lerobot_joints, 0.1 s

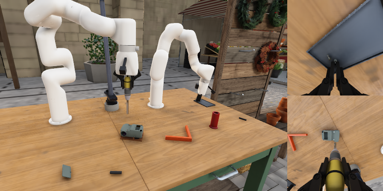R joints 29 -7 18 115 3 71 76, 354 3 279, -1 0 -100, -49 -87 0, 31. L joints -57 10 -22 142 -6 35 -19, 111 709 31, -15 -8 -99, 80 -59 -7, 5. Camera 1054 -230 480, -86 39 -33, 41 91 3
{"right_j1.pos": 29.2, "right_j2.pos": -6.7, "right_j3.pos": 18.1, "right_j4.pos": 115.4, "right_j5.pos": 2.6, "right_j6.pos": 71.1, "right_j7.pos": 76.0, "right_grip.pos": 35, "left_j1.pos": -57.3, "left_j2.pos": 10.3, "left_j3.pos": -22.0, "left_j4.pos": 142.0, "left_j5.pos": -6.3, "left_j6.pos": 34.6, "left_j7.pos": -19.5, "left_grip.pos": 5}

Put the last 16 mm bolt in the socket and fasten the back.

{"right_j1.pos": 29.2, "right_j2.pos": -6.7, "right_j3.pos": 18.1, "right_j4.pos": 115.3, "right_j5.pos": 2.6, "right_j6.pos": 71.2, "right_j7.pos": 76.0, "right_grip.pos": 1, "left_j1.pos": -57.9, "left_j2.pos": 8.6, "left_j3.pos": -22.2, "left_j4.pos": 145.3, "left_j5.pos": -5.7, "left_j6.pos": 29.5, "left_j7.pos": -20.6, "left_grip.pos": 8}
